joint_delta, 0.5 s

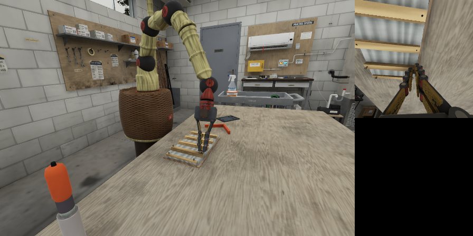R joints 26 25 50 76 -52 26 107, 542 -358 810, 2 -40 -92, 100 7 -1, 6. Torso joints 258. Base. Camera 716 -967 1141, -41 86 -29, 91 42 -3

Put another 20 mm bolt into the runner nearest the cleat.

R501501501499497497497507 B500500500
